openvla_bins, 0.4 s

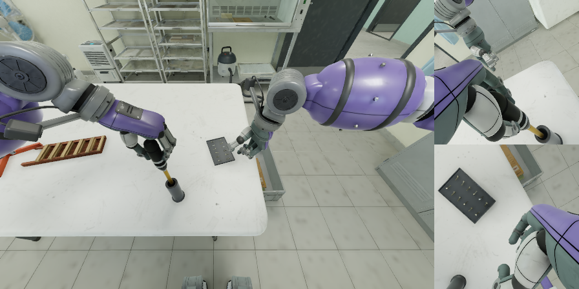R 49 27 442, -71 62 34, 56 20 80, 22, tips 17 21 106, 17 72 107, 7 44 74, -10 40 66. L -143 24 348, 0 64 77, -99 12 -10, 22, tips 15 -25 124, 23 -63 125, 7 -61 125, -10 -43 56. Base. Head 0 50. Camera 1306, 0 -64 -77

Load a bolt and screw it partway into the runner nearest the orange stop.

128 128 128 128 128 128 59 128 128 128 128 128 128 128 128 128 128 128 128 115 93 116 128 125 124 20 128 128 128 128 128 128 128 128 128 128 128 128 128 128 128 128 128
